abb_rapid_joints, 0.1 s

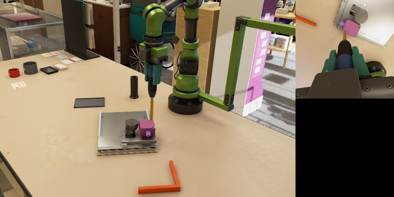R joints -43 7 -25 94 -26 96 -11, 347 130 277, 0 0 -100, 0 -100 0, 32. Camera 991 820 658, -60 -67 -44, -75 66 2
MoveAbsJ [-43.3,6.7,-25.0,94.0,-26.1,96.0,-11.1], vmax, fine, tool0;
g_MoveTo 31.6;

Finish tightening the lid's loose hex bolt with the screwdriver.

MoveAbsJ [-44.4,6.3,-24.0,97.6,-24.4,91.5,-7.3], vmax, fine, tool0;
g_MoveTo 21.5;
